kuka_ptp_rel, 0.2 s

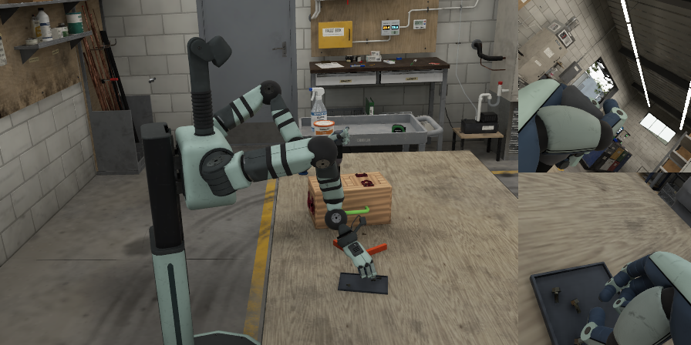R joints 111 25 25 107 63 23 78, 480 -351 26, 29 3 -96, 11 -99 0, 3, tips 15 28 90, 15 51 91, 5 36 62, -8 34 56. L joints 123 5 32 112 -16 101 40, 583 31 365, 77 -57 30, -51 -82 -24, 0, tips 33 -54 86, 17 -30 64, 5 -28 61, -7 -26 56. Torso joints 693. Base. Camera -135 -1635 892, 20 92 -34, 97 -23 -5

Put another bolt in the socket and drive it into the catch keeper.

R: PTP_REL {A1 -0.49, A2 -0.56, A3 0.48, A4 -0.87, A5 0.77, A6 -1.25, A7 1.33}
R: GRIP(2.7)
L: PTP_REL {A1 0.10, A2 0.09, A3 0.18, A4 0.18, A5 0.00, A6 0.06, A7 -0.19}
